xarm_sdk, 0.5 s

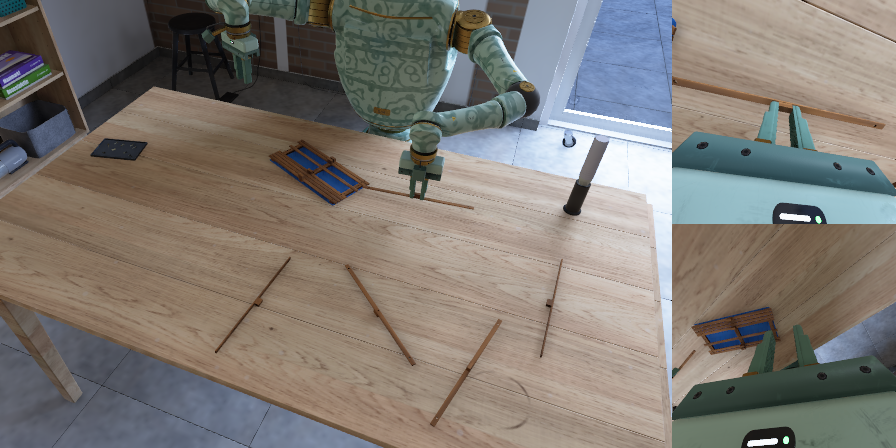R 490 -320 267, 0 0 -100, -45 -89 0, 27. L 560 226 56, 0 0 -100, -7 100 0, 17. Base. Camera 1651 402 948, -68 -26 -68, -36 93 1
right.set_servo_cartesian([490.3, -319.5, 266.8, -180.0, -0.3, -26.6])
right.set_gripper_position(207)
left.set_servo_cartesian([560.3, 225.9, 56.4, 179.7, -0.2, -176.0])
left.set_gripper_position(130)
base.move(0.0, 0.0, 0.0)

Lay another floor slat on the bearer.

right.set_servo_cartesian([490.2, -319.7, 266.8, -179.8, -0.3, -26.5])
left.set_servo_cartesian([542.0, 170.8, 58.0, 180.1, 0.0, -197.2])
left.set_gripper_position(0)
